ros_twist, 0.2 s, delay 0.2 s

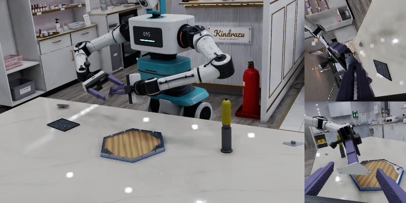R 399 -2 175, 6 99 -16, 95 -11 -30, 105. L 400 18 180, 1 -97 -25, 18 25 -95, 7. Base. Camera 1464 1359 721, -66 -68 -34, -70 71 -7

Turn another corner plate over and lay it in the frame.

right_twist: {linear: {x: -0.008, y: -0.161, z: 0.005}, angular: {x: -0.36, y: 0.23, z: -0.05}}
right_gripper: {position: 0.112}
left_twist: {linear: {x: 0.003, y: 0.076, z: -0.014}, angular: {x: 0.46, y: -0.35, z: -0.14}}
left_gripper: {position: 0.000}
cmd_vel: {linear: {x: 0.000, y: 0.000}, angular: {z: 0.00}}
